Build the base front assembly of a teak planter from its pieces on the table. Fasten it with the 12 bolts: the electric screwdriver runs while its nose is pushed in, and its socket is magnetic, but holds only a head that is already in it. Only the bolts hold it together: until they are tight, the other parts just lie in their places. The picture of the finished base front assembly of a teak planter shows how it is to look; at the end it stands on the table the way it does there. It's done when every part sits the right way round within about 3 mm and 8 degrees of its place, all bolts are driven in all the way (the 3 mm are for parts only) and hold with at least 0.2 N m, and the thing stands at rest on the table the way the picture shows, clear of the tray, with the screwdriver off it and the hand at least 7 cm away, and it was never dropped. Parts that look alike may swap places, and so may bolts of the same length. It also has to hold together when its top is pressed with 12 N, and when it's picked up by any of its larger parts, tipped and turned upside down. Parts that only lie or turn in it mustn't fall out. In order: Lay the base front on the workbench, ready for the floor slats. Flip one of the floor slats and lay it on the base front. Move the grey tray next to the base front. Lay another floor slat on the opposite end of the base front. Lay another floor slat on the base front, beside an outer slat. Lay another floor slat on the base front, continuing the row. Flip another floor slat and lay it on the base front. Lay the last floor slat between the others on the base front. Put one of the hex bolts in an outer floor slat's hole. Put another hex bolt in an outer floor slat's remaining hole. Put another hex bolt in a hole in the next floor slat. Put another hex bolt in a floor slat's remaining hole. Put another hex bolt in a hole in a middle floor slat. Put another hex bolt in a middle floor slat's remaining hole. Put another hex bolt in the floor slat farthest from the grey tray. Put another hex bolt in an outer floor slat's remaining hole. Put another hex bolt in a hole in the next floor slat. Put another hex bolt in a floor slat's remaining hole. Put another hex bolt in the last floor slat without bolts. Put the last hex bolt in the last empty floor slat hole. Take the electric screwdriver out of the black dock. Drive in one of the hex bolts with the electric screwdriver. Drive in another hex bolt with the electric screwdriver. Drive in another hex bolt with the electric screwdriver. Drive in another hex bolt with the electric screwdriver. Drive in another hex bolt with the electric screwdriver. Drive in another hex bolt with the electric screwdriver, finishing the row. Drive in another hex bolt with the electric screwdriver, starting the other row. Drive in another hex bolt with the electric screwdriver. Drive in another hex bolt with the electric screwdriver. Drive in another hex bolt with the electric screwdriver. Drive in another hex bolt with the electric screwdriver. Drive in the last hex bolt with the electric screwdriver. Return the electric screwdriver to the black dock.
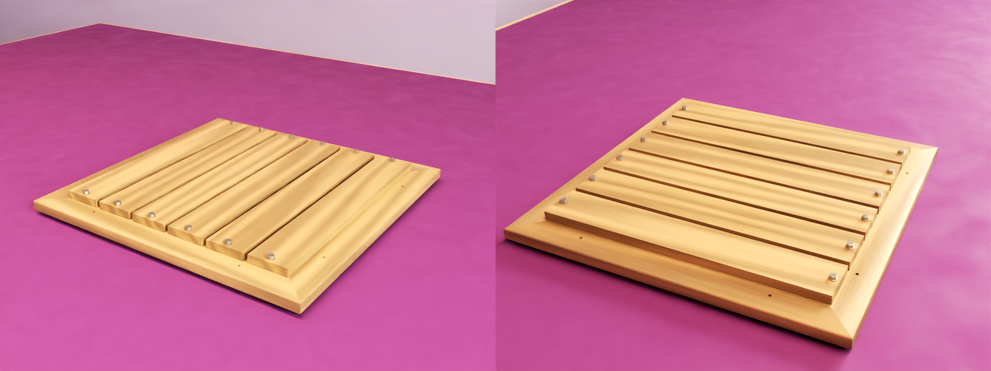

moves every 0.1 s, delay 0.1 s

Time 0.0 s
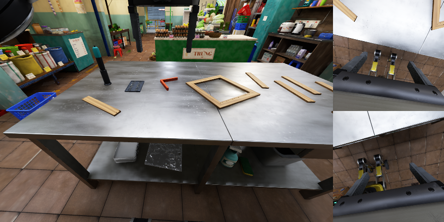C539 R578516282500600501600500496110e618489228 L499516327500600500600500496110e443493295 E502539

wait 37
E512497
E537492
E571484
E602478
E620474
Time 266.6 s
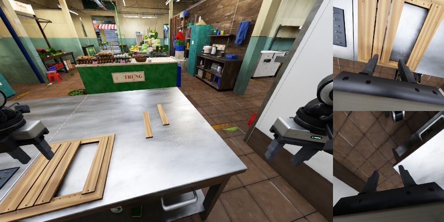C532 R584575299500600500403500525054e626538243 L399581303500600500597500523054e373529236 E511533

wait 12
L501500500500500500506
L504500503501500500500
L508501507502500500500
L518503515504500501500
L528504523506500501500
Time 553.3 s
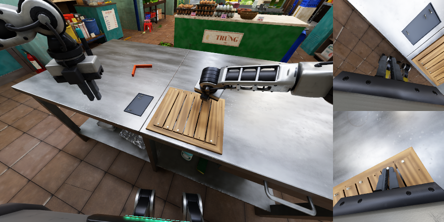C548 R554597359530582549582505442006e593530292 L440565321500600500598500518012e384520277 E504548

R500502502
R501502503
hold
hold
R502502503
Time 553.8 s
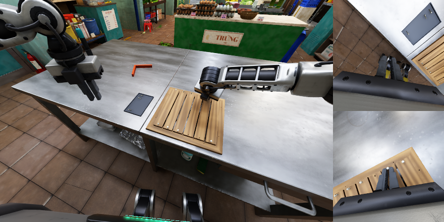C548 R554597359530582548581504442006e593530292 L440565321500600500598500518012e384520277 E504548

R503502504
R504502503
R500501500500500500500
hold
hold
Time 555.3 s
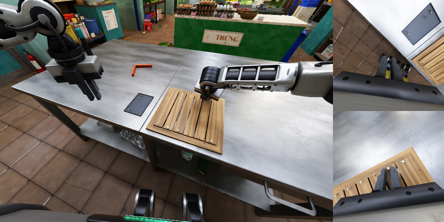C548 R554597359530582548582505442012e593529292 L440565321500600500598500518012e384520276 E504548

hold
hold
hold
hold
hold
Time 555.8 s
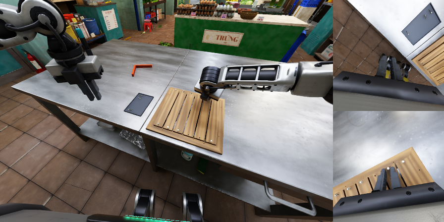C548 R554597359530582548582505442012e593529292 L440565321500600500598500518012e384520276 E504548

hold
R501500500
R500498500
R499493499
R495484497500501502500
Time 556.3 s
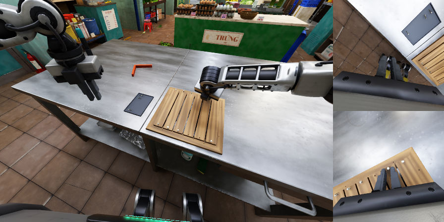C548 R554597359530583548582504442012e593529292 L440565321500600499598500518012e384520276 E504548

R489480495500503505500
R477484493501506511500
R465491492501510518500
R456498492500514524500
R450503491498516527500
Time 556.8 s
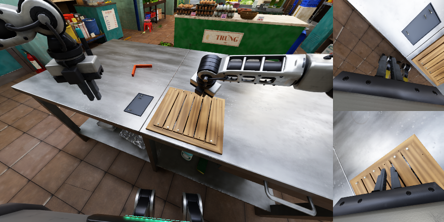C548 R542589356517587546572521434012e593527292 L440565321500600500598500518012e384520276 E504548

R448504491497517528500
R447503490496517528500
R447503490495517527500
R447503491494517527500
R447502491492518527500
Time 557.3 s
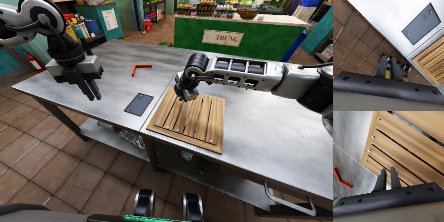C548 R511591350482591538526542413012e585538295 L440565321500600500598500518012e384520276 E504548

R447501490490517527500
R447501490489517526500
R448501489488516526500
R448501489486516526500
R449501490485515525500
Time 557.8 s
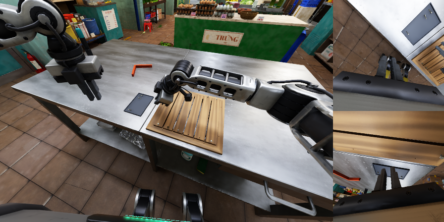C548 R483592345450581529480522405012e575550296 L440565321500600500598500518012e384520276 E504548

R451502490485514523500
R455504491486512521500
R467509494489508516500
R479513496493505510500
R490512498
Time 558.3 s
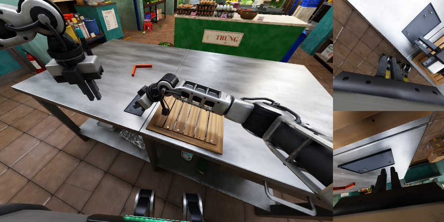C548 R463595341430568523460490409012e565561294 L440565321500600500598500518012e384520276 E504548

R497508499499501501500
R500503500500500500500
hold
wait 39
R499501501
R497501502500501500500
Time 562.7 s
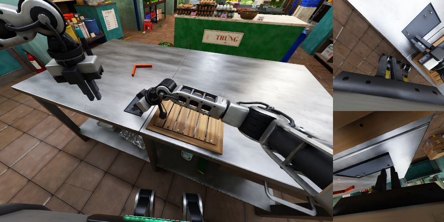C548 R462597341430567523459489409012e564563293 L440565321500600500598500518012e384520276 E504548

R492502503500502500500
R488504505500504500500
R486506506500504500500
R487507505500504499500
R492507503
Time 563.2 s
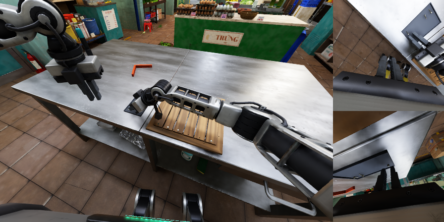C548 R457599343431568527455489411012e557563293 L440565321500600500598500518012e384520276 E504548

R496507502500501500500
R499505500
R499503500
R500501500
hold
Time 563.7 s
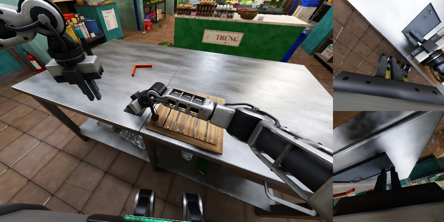C548 R455602343432568528453489412012e556564293 L440565321500600500598500518012e384520276 E504548

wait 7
R500501500500500500495
hold
R501502501500500499497
hold
hold
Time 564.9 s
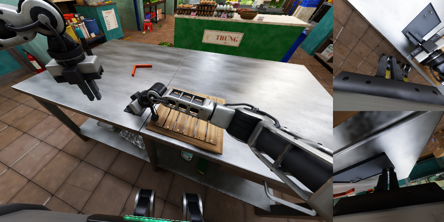C548 R455602343432568528454489412006e556564293 L440565321500600500598500518012e384520276 E504548

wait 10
R501500501
R501498501
R501492500
R500481499
R503475497501499498500
R511477493504497493500
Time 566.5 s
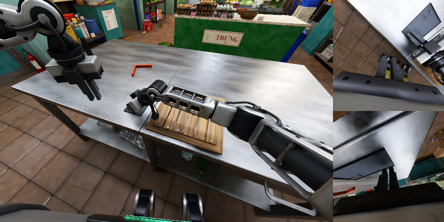C548 R456598343432568528453489412006e557562294 L440565321500600499598500518012e384520276 E504548

R522483488507495487500
R533490483509492481500
R539496479511489477500
R542500477511487475500
R543501475509486474500
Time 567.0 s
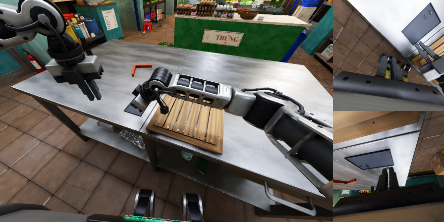C548 R469590336448580531464513408006e566552297 L440565321500600500598500518012e384520276 E504548

R543500475508486473500
R543499475507486473500
R544499475506485473500
R545499475504485472500
R545498475503485472500
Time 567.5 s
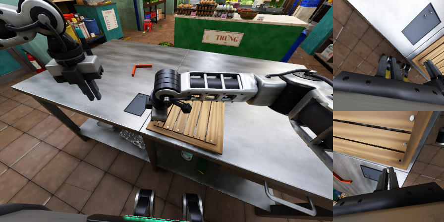C548 R494590322485592536505537407006e575537299 L440565321500600499598500518012e384520276 E504548

R545498475502485472500
R544498475500485472500
R544497475498485472500
R544496475497485472500e497470500
R542497476497487474500e492460500
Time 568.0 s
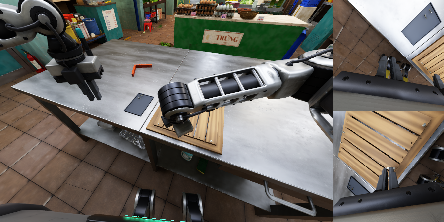C548 R515589310517591539543529414006e576529299 L440565321500600499598500518012e384520276 E504548

R536501480497489478500e488465499
R526506485496492483500e486476500
R515513491497496490500e486489501
R506514496499499495500
R501512499
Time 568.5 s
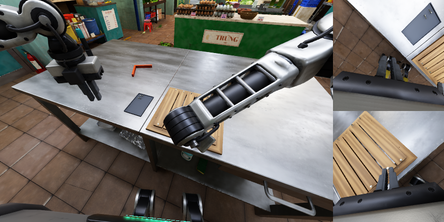C548 R531591301541582540563506423006e571515299 L440565321500600500598500518012e384520276 E504548

R500507500
hold
hold
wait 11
R500501500
R500503500
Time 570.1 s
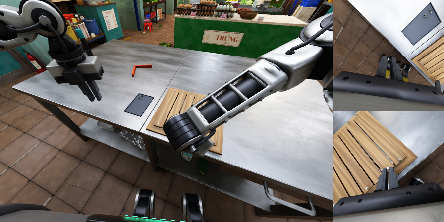C548 R532594301542582540564505423006e569517300 L440566321500600500598500518012e384520276 E504548

R500504501
R500505501
R500505500
R500504500
R500503500
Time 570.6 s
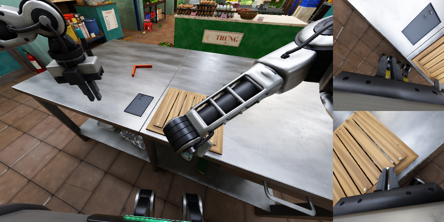C548 R532597301542582540564505423006e569518300 L440566321500600500598500518012e384520276 E504548

R500503500
hold
R500501500
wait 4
Re504504500
hold
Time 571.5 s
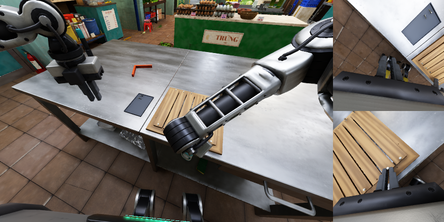C548 R532598301542582540564505423006e569519300 L440565321500600500598500518012e384520276 E504548

R500500500500500500506
hold
hold
hold
hold
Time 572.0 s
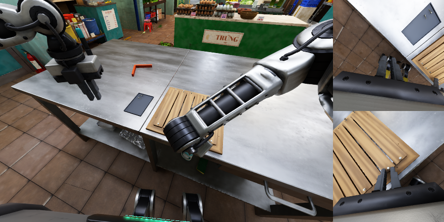C548 R532597301542582540564505423012e570519300 L440565321500600500598500518012e384520276 E504548

hold
hold
hold
hold
hold
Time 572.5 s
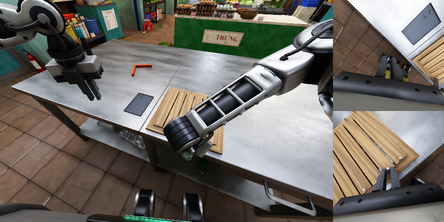C548 R532597301542582540564505423012e569519300 L440565321500600500598500518012e384520276 E504548

hold
hold
hold
R500497500
R499492499
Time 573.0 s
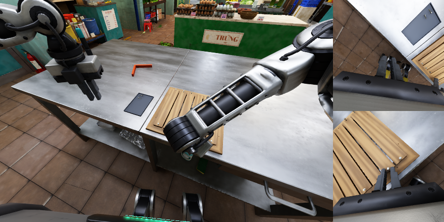C548 R532597301542582540564505423012e570519300 L440565321500600500598500518012e384520276 E504548

R496485499500500501500
R492482502500501504500
R485484511502504509500
R479490521504507515500
R472497530505510521500
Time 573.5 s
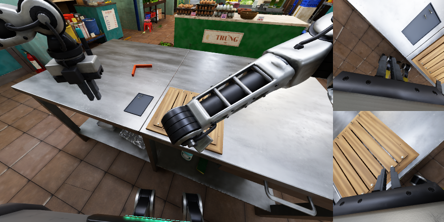C548 R528590302537584540561510422012e571515299 L440565321500600500598500518012e384520276 E504548

R467502535505512525500
R466504538504512526500
R466504540503512527500
R465504540502513527500
R465504540501513528500
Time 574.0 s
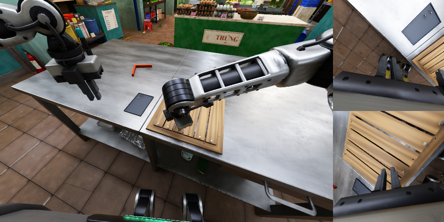C548 R510590323504591541529539412012e577524299 L440565321500600500598500518012e384520276 E504548

R465503540500513528500
R465502540498512527500
R464502538497512527500
R464501538496512528500
R465501538495512528500
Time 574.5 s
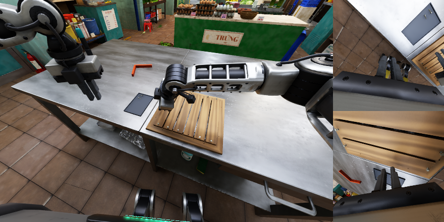C548 R491592344470586541487539409012e575537299 L440565321500600500598500518012e384520276 E504548

R465501538494511527500
R467502536493510526500
R471504532493508523500
R478510524495506517500
R486513514497504511500
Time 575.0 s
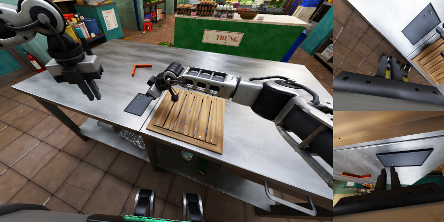C548 R475593363441571539458515411012e564549298 L440565321500600500598500518012e384520276 E504548

R493512506
R498508502
hold
R499501499
hold
